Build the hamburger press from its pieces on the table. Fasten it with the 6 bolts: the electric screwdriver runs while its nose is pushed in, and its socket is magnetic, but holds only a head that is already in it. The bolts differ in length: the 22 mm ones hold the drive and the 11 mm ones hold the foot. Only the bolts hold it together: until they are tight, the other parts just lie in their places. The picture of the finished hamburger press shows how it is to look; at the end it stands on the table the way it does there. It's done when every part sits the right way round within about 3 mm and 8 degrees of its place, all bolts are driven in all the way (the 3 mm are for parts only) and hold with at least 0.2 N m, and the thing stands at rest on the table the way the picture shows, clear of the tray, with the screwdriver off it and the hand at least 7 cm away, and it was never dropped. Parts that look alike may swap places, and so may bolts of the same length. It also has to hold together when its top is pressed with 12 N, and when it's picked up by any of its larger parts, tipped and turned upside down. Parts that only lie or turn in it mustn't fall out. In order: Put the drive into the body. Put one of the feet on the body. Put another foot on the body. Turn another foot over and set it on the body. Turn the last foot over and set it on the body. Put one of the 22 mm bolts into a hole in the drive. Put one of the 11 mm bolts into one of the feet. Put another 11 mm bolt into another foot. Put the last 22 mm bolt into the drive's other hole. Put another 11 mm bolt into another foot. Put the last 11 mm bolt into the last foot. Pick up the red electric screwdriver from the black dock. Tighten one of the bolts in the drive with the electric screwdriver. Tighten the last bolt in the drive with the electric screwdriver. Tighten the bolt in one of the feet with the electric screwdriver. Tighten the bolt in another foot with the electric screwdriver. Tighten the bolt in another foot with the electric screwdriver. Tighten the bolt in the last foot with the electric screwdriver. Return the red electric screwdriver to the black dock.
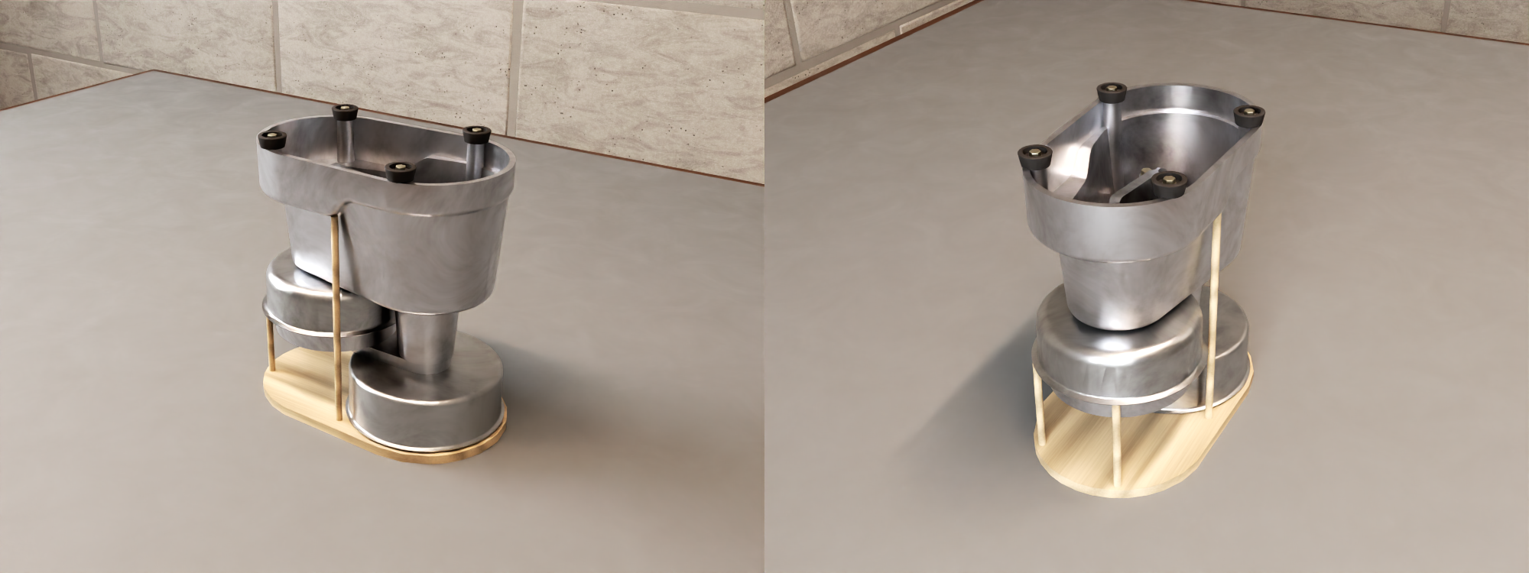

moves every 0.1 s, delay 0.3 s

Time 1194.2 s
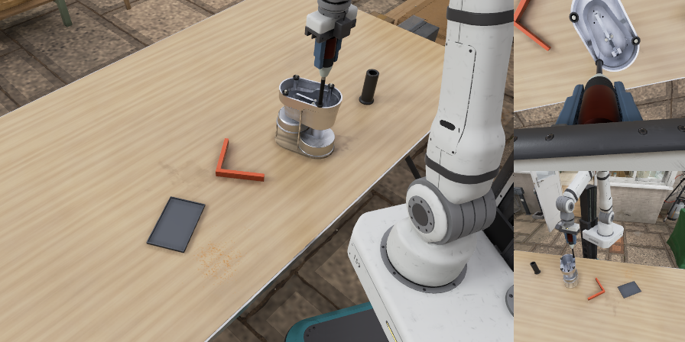C548 R542655476500600501579499562037e572557397

hold
hold
hold
hold
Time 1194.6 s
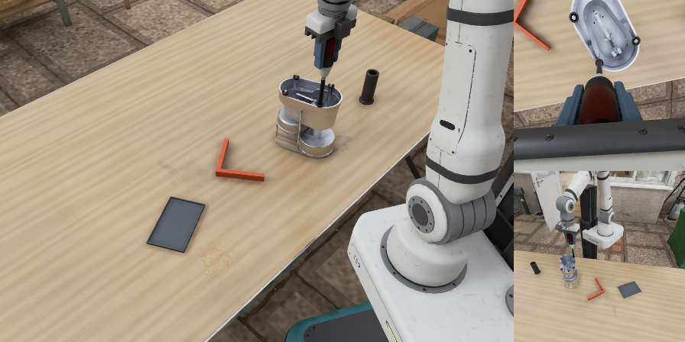C548 R542655476500600501579499562037e572557397

R500503500
hold
hold
hold
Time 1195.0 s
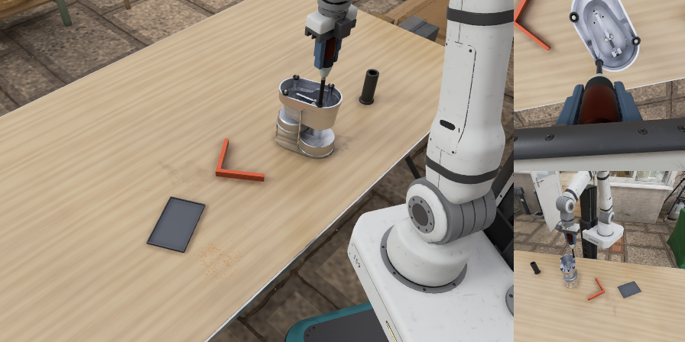C548 R542655476500600501579499562037e572557397

R500503500
hold
hold
hold
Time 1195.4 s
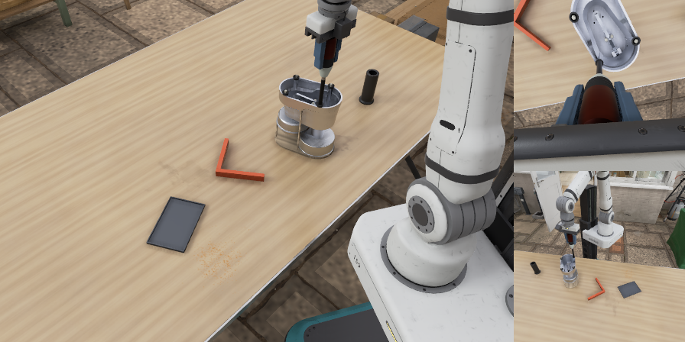C548 R542655476500600501579499562037e572557397

hold
hold
hold
hold
